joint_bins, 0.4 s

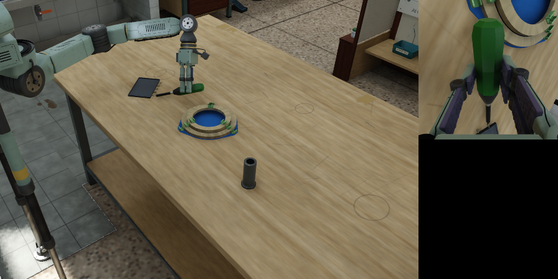R joints -27 88 81 65 66 98 17, 788 -151 58, -32 -37 -87, -78 -43 46, 33. Torso joints 578. Base. Camera -43 -1311 927, 49 61 -62, 78 -63 0

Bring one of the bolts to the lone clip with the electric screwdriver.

126 128 128 130 128 128 128 42 128 128 128 128
